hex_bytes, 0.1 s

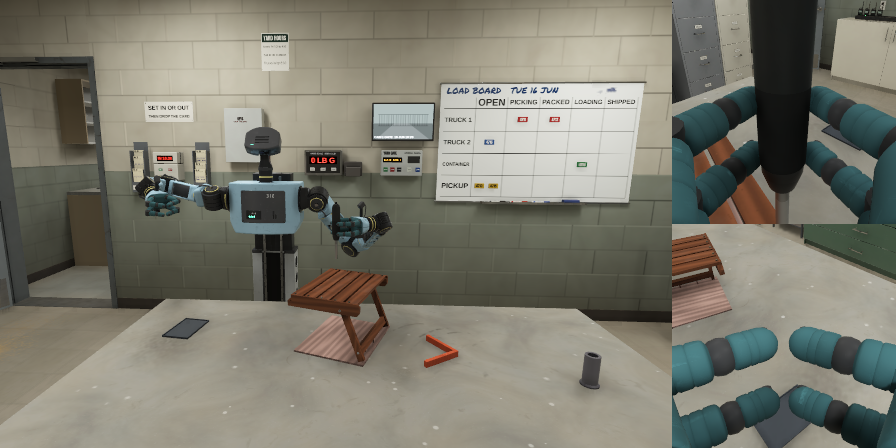R -609 215 1422, 62 34 -70, -75 1 -66, 5, tips 19 -11 109, 19 10 109, -19 10 109, -19 -10 109. L 4 276 1434, -82 0 -57, -57 0 82, 21, tips 19 19 130, 19 -18 130, -19 -18 130, -19 19 130. Base. Camera 625, 0 18 98, 100 0 0

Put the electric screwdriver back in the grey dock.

800800800800800800F58800800800800800800800800800800800800800800800800800800F2A800800800800800800800800800800800800800800800
